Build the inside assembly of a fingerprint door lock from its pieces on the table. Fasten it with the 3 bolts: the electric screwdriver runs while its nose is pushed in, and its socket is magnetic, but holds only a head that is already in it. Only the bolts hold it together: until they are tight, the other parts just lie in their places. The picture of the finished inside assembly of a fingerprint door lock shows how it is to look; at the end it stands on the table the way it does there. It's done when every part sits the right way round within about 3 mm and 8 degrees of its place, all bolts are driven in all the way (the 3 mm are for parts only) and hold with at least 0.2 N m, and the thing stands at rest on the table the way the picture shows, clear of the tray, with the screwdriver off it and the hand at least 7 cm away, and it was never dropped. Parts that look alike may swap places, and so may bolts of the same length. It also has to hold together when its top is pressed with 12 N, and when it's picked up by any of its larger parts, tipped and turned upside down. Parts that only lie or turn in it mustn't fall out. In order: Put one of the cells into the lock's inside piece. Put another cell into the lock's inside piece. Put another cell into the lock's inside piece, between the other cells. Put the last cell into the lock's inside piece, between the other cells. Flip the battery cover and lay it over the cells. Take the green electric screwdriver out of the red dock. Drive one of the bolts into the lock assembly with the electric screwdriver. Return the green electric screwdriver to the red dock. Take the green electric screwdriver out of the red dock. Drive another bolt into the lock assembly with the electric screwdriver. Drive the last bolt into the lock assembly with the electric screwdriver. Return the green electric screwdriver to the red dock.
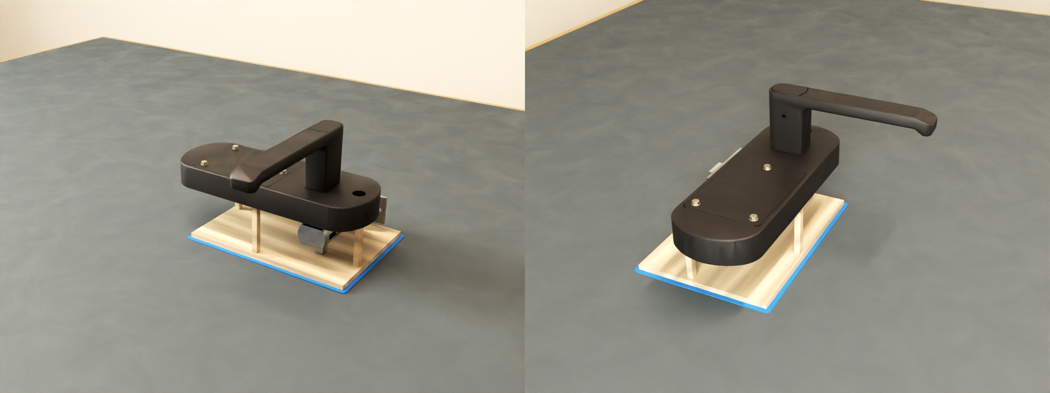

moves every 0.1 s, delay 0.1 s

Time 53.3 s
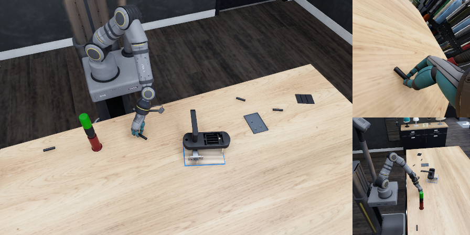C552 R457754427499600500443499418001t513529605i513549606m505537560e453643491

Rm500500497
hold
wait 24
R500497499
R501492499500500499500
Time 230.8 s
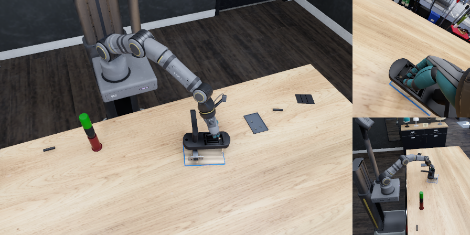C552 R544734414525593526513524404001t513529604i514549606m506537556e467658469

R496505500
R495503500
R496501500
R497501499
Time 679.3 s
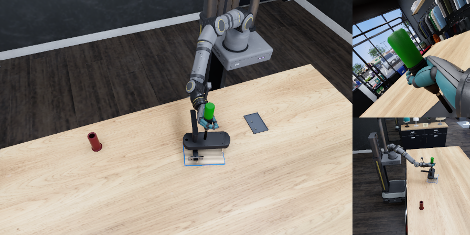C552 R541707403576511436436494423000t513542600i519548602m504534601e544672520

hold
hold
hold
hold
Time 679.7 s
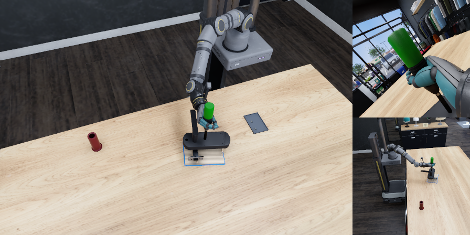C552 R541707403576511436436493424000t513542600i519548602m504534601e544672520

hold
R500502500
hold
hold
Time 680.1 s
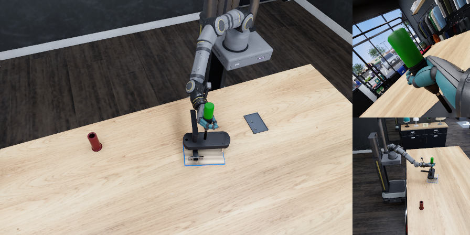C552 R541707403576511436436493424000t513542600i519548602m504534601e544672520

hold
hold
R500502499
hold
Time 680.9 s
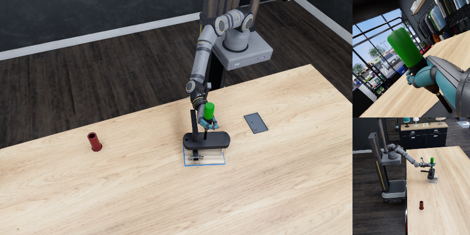C552 R541707403576511436436494423000t513542600i519548602m504534601e544672520

R499502500
hold
hold
R499503500
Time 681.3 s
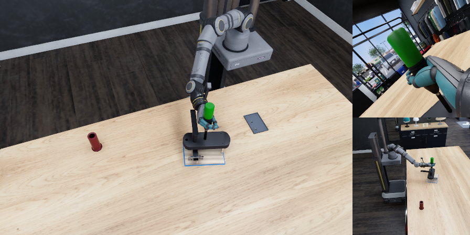C552 R541707403576511436436494423000t513542600i519548602m504534601e544672520

R500503500
hold
hold
hold
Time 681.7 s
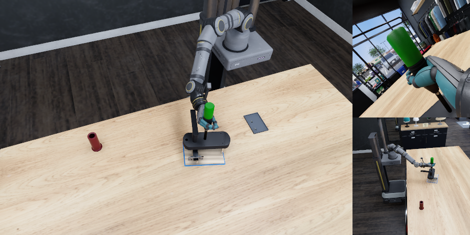C552 R541708403576511436436494423000t513542600i519548602m504534601e544673520

hold
hold
hold
hold
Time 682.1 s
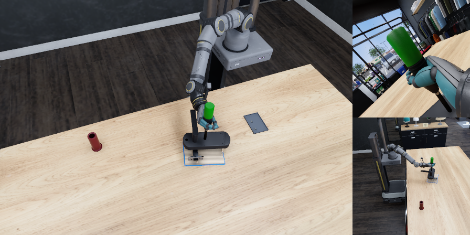C552 R541708403576511436436494423000t513542600i519548602m504534601e544673520

hold
hold
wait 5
R500503500
hold
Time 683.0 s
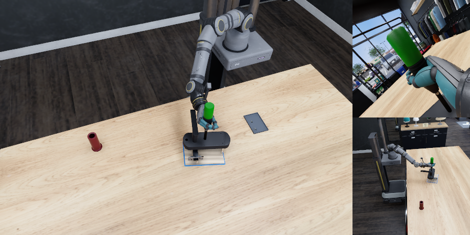C552 R541708403576511435436494424000t513542600i519548602m504534601e544672520

hold
hold
hold
R499503499
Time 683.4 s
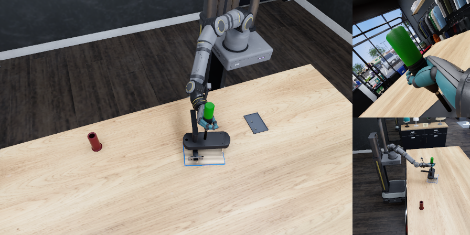C552 R541708403576511436436493423000t513542600i519548602m504534601e544673520

hold
hold
hold
hold
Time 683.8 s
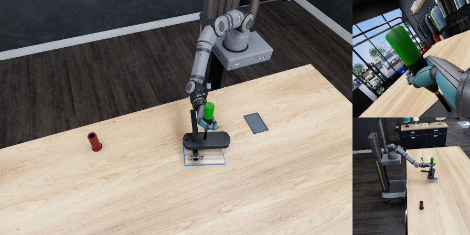C552 R541708403576511436436493423000t513542600i519548602m504534601e544673520

hold
hold
R500501500
hold
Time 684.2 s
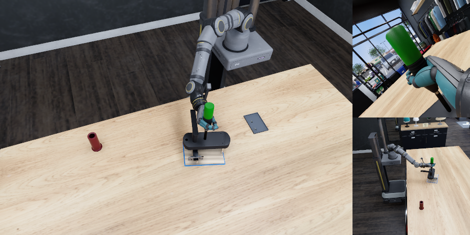C552 R541708403576511436436494423000t513542600i519548602m504534601e544673520

hold
hold
hold
hold
R500502500
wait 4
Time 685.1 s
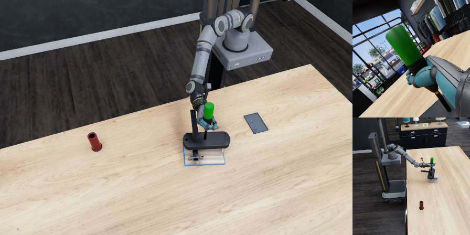C552 R541708403576511435436493424000t513542600i519548602m504534601e544673520

R500502499
hold
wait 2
R499502500
hold
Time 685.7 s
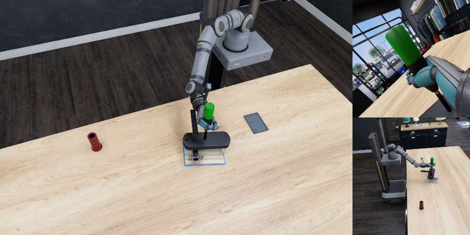C552 R541708403576511436436494423000t513542600i519548602m504534601e544673520

hold
hold
hold
Rt492512494
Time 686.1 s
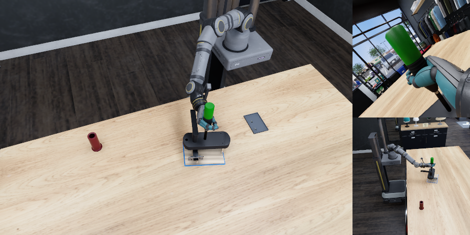C552 R541708403576511436436494423000t513542600i519548602m504534601e544673520

hold
hold
hold
hold
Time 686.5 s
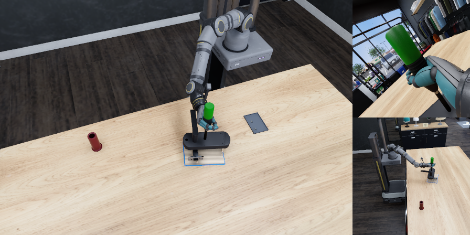C552 R541708403576511436436494424000t513543600i519549602m504534601e544673520

hold
hold
hold
hold
hold
hold
hold
hold
hold
hold
hold
hold
hold
hold
hold
hold
hold
hold
Rt492512493
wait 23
Ri499492497
hold
hold
hold
hold
hold
hold
hold
hold
hold
hold
hold
hold
Rt492511494
hold
hold
hold
hold
hold
hold
hold
hold
hold
Ri499493497
R500501500t492510495
R500500500i499494498m501503503
R500497500t492509495
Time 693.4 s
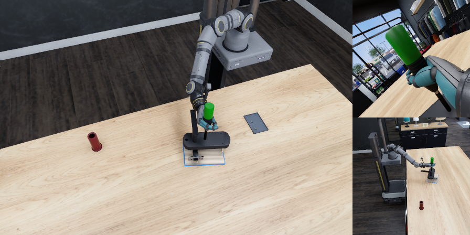C552 R541708403576511435436494424000t513543600i519548602m504534601e544673520

R500495500
R500492500t492509495m501504503
R500488500i499494498m501504504
R501483500500500501500
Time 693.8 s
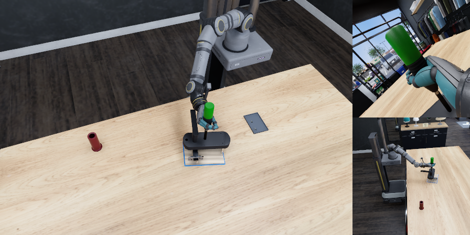C552 R541707403576511435436494424000t514542600i519549602m504534601e544672520

R502482499501500502500
R506481496504500506500
R510482493508500510500
R514486490512501515500
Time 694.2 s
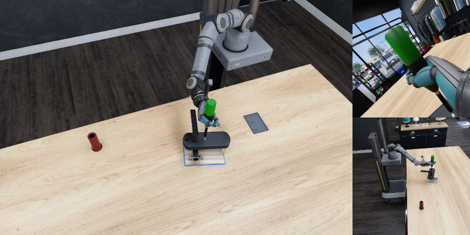C552 R542702402575515436436494424000t514542600i519549602m504534601e545669520

R515492490515501518500
R514501491516501519500
R510509494514500517500
R506514496510500512500
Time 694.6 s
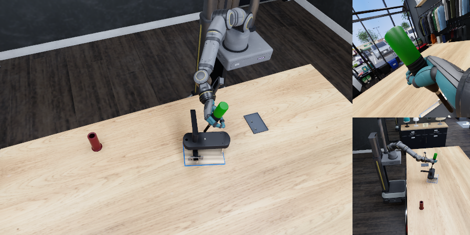C552 R546701399569540440437494423000t514542600i519549602m504534601e553662518

R503517499507500507500
R501514500504500504500
R501510500
R500505501
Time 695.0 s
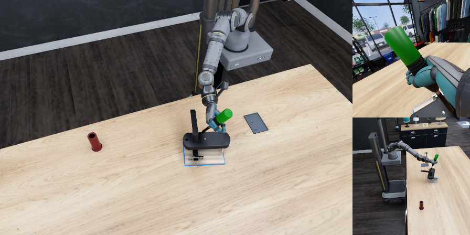C552 R547707398566550444437494422000t514542600i519549602m504534601e557662516

hold
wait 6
R501499500
hold
hold
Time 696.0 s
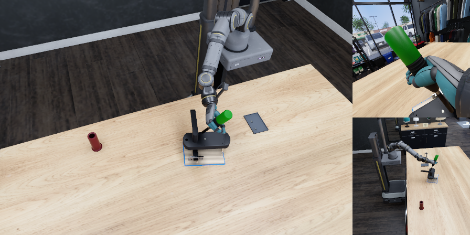C552 R547708398566550444437494422000t514542600i519549602m504534601e557663515

hold
hold
Rm501504503
hold
hold
hold
hold
hold
Ri499495498
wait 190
R500497501
R500493502
R500486503499500500500
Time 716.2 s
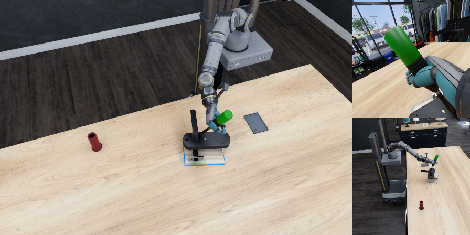C552 R547708398566550444437494422000t514542600i519549602m504534601e557663515

R501473507499501499500
R501462512498502499500
R499452520497503498500
R494449527496503497500
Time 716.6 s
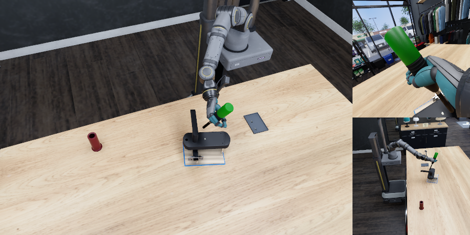C552 R547698401565548442436494423000t514542600i519549602m504534601e557658518

R485452534495504495500
R477457538494503494500
R468465541494502494500
R462472542493501494500
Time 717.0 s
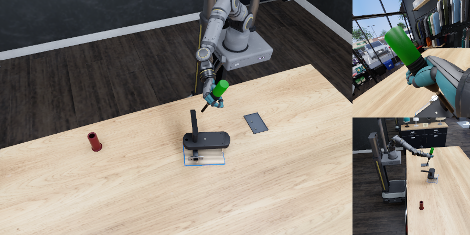C552 R542682412565540436432493427000t514542600i519549602m504534601e557646529

R458480540494500493500
R460486536494499494500
R468491528496499495500
R477495520497499497500
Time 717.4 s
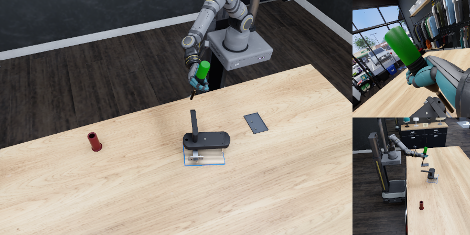C552 R528675425568530433431492428000t514542600i519549602m504534601e554641538

R488497511
hold
R499499501500500500500
hold
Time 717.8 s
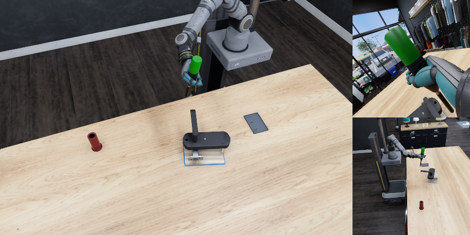C552 R524674429569527432432492428000t514542600i519549602m504534601e552642540

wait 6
B500498500
Rm500503502 B500491500
B500481500
R498500499 B500470500
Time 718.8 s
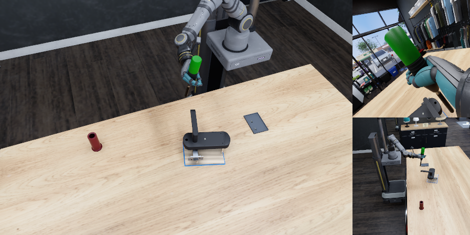C552 R523674428569527432432492428000t514542600i519549602m504534601e551642540

Rm500502502 B500461500
B499453500
B499445499
B500438499
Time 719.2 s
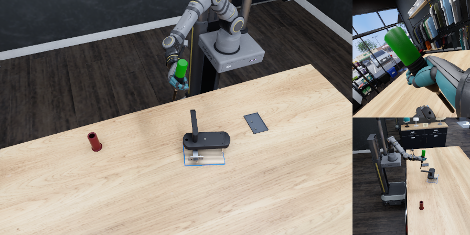C552 R509674423569527432431492428000t513542600i519549602m504534601e537642534

B500434500
B500431500
B499428500
B500428500
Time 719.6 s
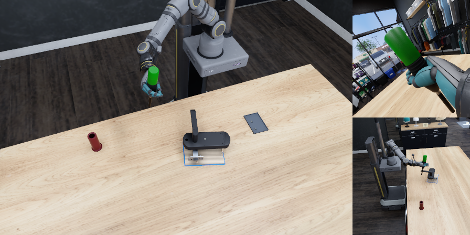C552 R483674414568527432431492428000t513542600i519549602m504533601e511642525

B500429500
B500433499
B499437499
B499443500
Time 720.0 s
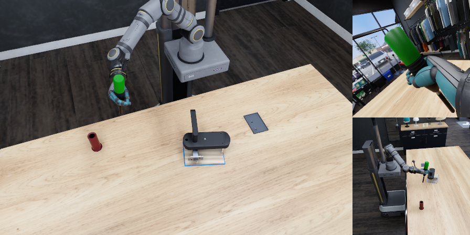C552 R455675404568527432431493428000t513542600i519549602m504533601e484642515

B500449500
B500458500
B500467500
B500477500
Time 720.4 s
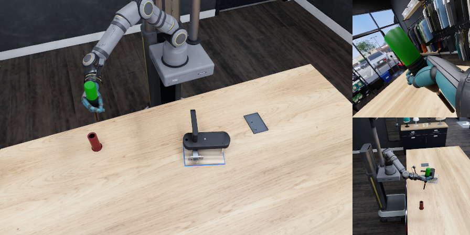C552 R434675396568527432431493428000t513542600i519549602m504533601e464642508

B500487500
hold
hold
hold
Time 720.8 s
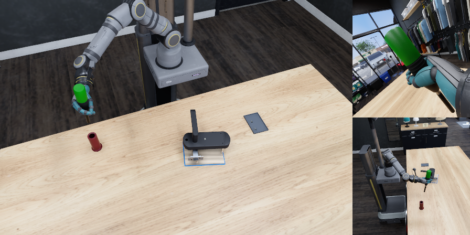C552 R429675394568527432431493428000t513542600i519549602m504533601e458642505

hold
hold
hold
hold
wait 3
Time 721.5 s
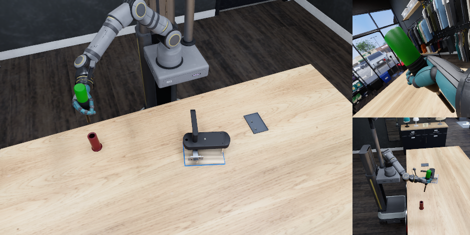C552 R429674394568527432431492428000t513542600i519549602m504533601e458642505

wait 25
Rm501503503
R500499501
R498501503
R495504508500499500500m501504503
R489510514499499498500
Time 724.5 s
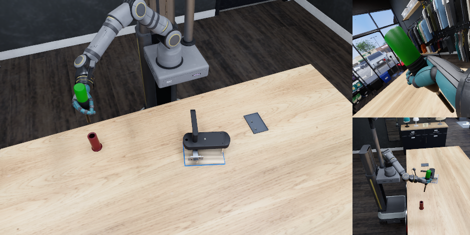C552 R429675395568527432431492428000t514542600i519549602m504534601e458642506

R483516521499498497500
R477523528498497496500
R473527532497497495500
R472530534495497494500
